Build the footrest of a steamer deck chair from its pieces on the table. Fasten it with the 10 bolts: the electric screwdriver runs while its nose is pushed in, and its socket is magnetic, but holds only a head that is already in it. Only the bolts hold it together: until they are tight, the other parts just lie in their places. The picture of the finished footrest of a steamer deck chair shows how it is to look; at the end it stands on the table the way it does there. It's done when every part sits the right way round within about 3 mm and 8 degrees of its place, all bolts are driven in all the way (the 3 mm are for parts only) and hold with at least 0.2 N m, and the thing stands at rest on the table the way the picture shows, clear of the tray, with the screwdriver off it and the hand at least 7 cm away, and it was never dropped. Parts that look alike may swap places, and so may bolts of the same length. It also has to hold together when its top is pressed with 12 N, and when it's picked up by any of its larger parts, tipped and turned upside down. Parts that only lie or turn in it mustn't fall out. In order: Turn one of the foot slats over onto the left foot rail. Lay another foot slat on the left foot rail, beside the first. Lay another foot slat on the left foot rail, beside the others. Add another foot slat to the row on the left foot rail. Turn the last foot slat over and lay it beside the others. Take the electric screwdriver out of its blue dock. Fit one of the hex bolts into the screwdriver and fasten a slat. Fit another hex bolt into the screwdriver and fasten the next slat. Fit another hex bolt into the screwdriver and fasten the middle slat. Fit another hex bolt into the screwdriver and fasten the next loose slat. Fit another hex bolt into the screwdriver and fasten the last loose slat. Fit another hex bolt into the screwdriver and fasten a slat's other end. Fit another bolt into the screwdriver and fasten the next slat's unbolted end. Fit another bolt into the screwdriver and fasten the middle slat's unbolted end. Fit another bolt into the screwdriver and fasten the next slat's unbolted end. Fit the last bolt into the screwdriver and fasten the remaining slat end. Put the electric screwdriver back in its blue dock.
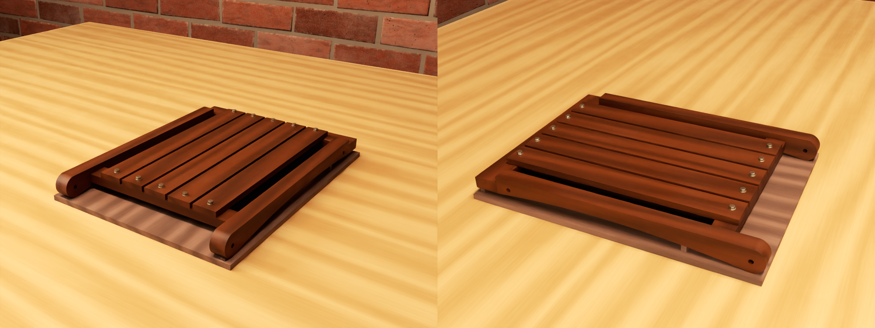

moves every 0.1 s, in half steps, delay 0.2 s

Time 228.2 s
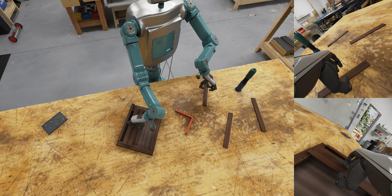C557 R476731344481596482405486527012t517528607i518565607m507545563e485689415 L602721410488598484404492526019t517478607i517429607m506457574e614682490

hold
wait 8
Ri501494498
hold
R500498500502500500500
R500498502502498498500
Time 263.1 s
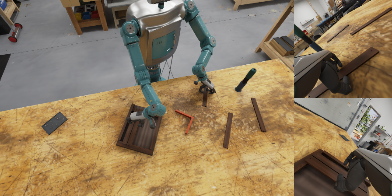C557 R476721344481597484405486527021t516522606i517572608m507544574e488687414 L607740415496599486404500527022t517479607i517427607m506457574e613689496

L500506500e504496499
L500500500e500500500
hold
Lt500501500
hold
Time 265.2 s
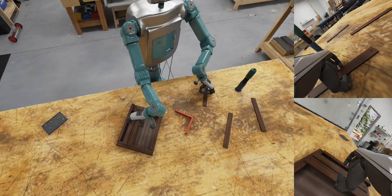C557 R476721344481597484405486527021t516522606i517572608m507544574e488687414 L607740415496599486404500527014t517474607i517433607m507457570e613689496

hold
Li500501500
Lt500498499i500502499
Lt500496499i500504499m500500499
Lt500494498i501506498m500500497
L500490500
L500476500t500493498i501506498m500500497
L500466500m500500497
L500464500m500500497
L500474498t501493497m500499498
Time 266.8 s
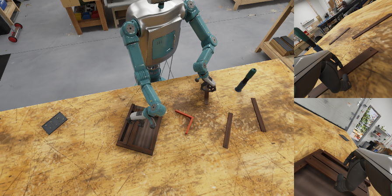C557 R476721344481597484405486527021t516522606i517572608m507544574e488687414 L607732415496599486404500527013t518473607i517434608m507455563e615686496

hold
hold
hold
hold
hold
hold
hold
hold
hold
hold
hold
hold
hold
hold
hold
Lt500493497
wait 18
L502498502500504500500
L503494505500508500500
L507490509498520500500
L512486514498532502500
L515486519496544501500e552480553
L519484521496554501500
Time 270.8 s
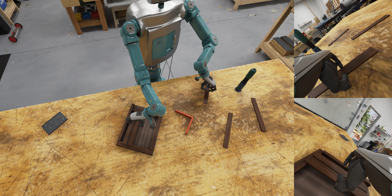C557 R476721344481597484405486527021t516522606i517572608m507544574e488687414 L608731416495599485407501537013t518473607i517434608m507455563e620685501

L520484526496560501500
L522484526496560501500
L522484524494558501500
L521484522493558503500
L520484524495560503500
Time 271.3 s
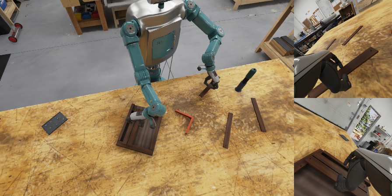C557 R476721344481597484405486527021t516522606i517572608m507544574e488688414 L613727422487598487436502577013t518473607i517434608m507455563e633678518

L520486526496560501500
L520486526496560501500
L520486524495558503500
L519484519495552503500t499494498
L515486517496546501500
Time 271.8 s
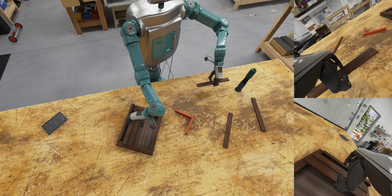C557 R476721344481597484405486527021t516522606i517572608m507544574e488688414 L617723429480598492486505599013t518473607i517434608m507455563e640668528

L510492512498534500500t500494498e504486499
L507496507498520502500
L504498503500510502500
hold
hold
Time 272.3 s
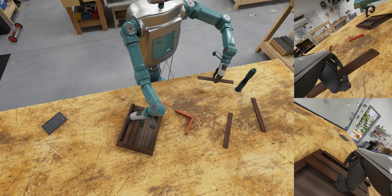C557 R476721344481597484405486527021t516522606i517572608m507544574e488687414 L621720432476597496516509598013t517473607i517434608m507455563e641665529

hold
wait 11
B501498497
B502493489
B504486478
B507479466
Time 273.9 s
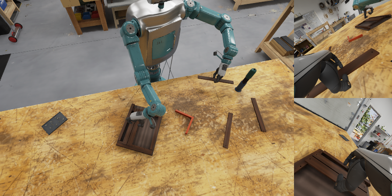C557 R474720344481597484405486528021t516522606i517572608m507544574e486687414 L620720431476597496518508598013t517473607i517434608m507455563e640665526

B509473455
B510467446
B511461438
B512457431
B513454427
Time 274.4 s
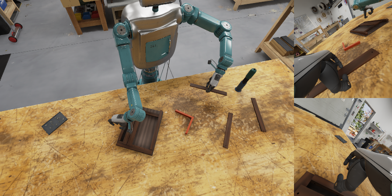C557 R437721341479597487411486542021t516522606i517572608m507544574e456688407 L594721404475597500533508594013t517473607i517434608m507455563e628665490

B513453424
B513452423
B513453423
B513454426
L502500502498500500500 B512457431
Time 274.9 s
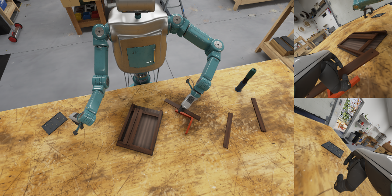C557 R370721350476597494426486566021t516522606i517572608m507544574e406688408 L538720366477597507559508581013t517473607i517434608m507455563e595665438

B511461438
B510467446
B509473455
B507479465
B505485476
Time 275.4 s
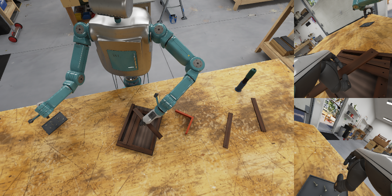C557 R317721372475597499444486582021t516522606i517572608m507544574e369688419 L485720347479597512576508564013t517473607i517434608m507455563e560665406

Lt501493497 B502492488
hold
hold
hold
L498500500
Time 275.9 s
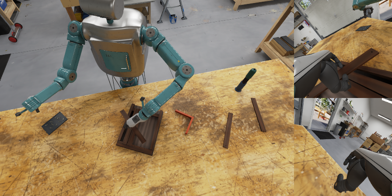C557 R305721379475597501449486585021t516522606i517572608m507544574e362687422 L471720345480597513580508560013t517473607i517434608m507455563e552665401

hold
hold
hold
hold
hold
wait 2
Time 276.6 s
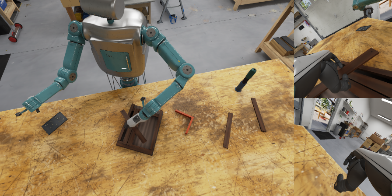C557 R305721379475597501449486585021t516522606i517572608m507544574e362687422 L471720345480597513580509560013t517473607i517434608m507455563e552665401

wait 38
L502498500500504500500
L504496501500508500500
L510496502500518502500
L516498501498530502500
L520502501498540502500
L524504502500548502500
L524504502499552504500
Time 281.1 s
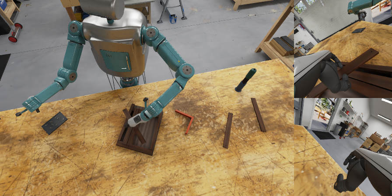C557 R305721379475597501449486585021t516522606i517572608m507544574e362687422 L474720345481597515589510545013t517473607i517434608m507455563e550666400

L524504502497554504500
L524504504495554503500
L524506504497552504500t501494498
L522510502498548502500
L518514501498540502500
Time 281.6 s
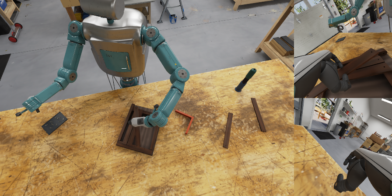C557 R305721379475597501449486585021t516522606i517572608m507544574e362687422 L480721346487597521599514499013t517473607i517434608m507455563e540668394

L514518500498528500500
L510520500500518500500
L504516501
L500512500
hold
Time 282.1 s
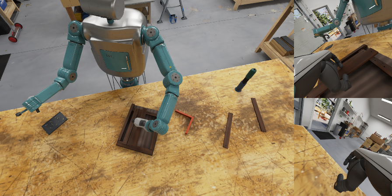C557 R305721379475597501449486585021t516522606i517572608m507544574e362687422 L484725346491597523595516472013t518473607i517434608m507455563e532669390

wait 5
Lt500493497
hold
hold
hold
hold
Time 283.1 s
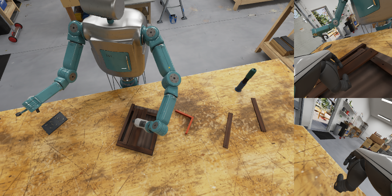C557 R305721379475597501449486585021t516522606i517572608m507544574e362687422 L484726346491597523595515472013t518473607i517434608m507455563e531669390

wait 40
L500506500
L500522500499500496500
L500530502499500494500
L500522502
L500512500
L500504500
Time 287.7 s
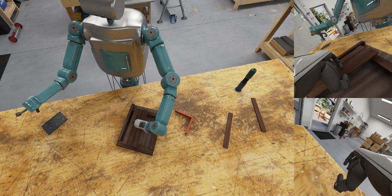C557 R305721379475597501449486585021t516522606i517572608m507544574e362687422 L484731347494597523595513472013t518473607i517434608m507455563e530671390

hold
hold
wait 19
Lt499493497
hold
Lt500493497
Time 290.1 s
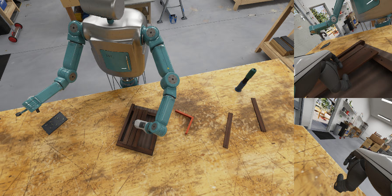C557 R305721379475597501449486585021t516522606i517572608m507544574e362687422 L484731347494597523595513472013t517473607i517434608m507455563e529671390

hold
hold
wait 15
L500502500
L500504500502500500500
L500506500
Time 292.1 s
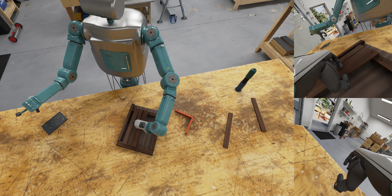C557 R305721379475597501449486585021t516522606i517572608m507544574e362687422 L484731347494597523595513472013t517473607i517434608m507455563e529671390

L500504500
L500502500
hold
hold
hold
hold
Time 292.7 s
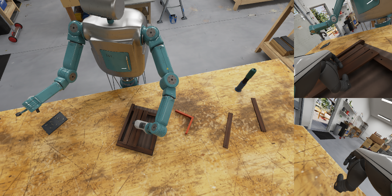C557 R305721379475597501449486585021t516522606i517572608m507544574e362687422 L484732347494597524595513472013t517473607i517434608m507455563e528671390

hold
hold
hold
hold
Lt501493497
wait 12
Li501506498
hold
hold
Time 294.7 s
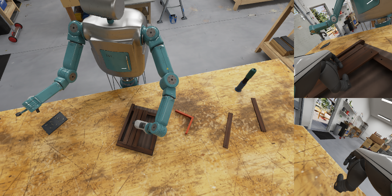C557 R305721379475597501449486585021t516522606i517572608m507544574e362687422 L484732347494597524595513472013t517473607i517434608m507455563e528671390

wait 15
Lt500494498
Lt500497499i500503499
Lt500501500i500499500
hold
Lt500502500i500498500
Lt499505500i499495500m500501503
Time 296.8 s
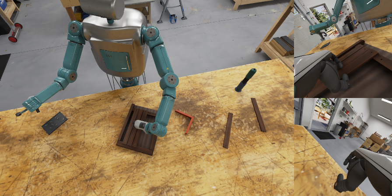C557 R305721379475597501449486585021t516522606i517572608m507544574e362687422 L484732347494597524595513472014t517473607i517434608m507455563e528671390

Lm500501507
Lt500502500m500502507
Lm500500506
Lm500500505
hold
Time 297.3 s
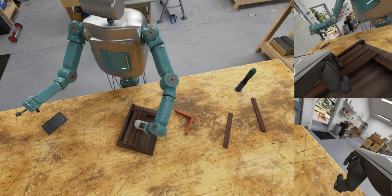C557 R305721379475597501449486585021t516522606i517572608m507544574e362687422 L484732347494597524595513472020t517478607i517429608m507457570e528671390

hold
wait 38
L500498500
L500490500
L500478500e514484498
L500464500
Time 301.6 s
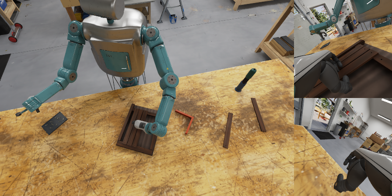C557 R305721379475597501449486585021t516522606i517572608m507544574e362687422 L484732347494597524595513472020t517478607i517428608m507457574e529671390

L500456500
L502456500
L500464500
L500482500
hold
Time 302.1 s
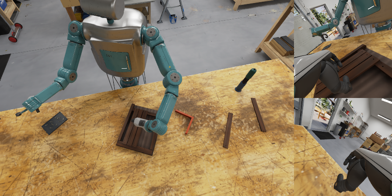C557 R305721379475597501449486585021t516522606i517572608m507544574e362688422 L484722347494597523595513472020t517478607i517428608m507457574e533666390

hold
hold
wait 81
L502500500
L510500500498498498500
L521498497498496498500t499502500i500498500
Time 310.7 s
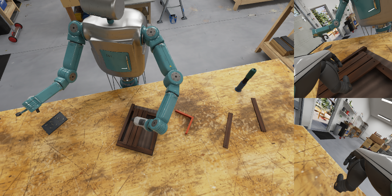C557 R305721379475597501449486585021t516522606i517572608m507544574e362688422 L484721347494597524595513472020t517478607i517428608m507457574e534666390

L541496497498492498500
L560496496497486495500
L574494496497482493500
L584492496497482493500
L588494494495482493500
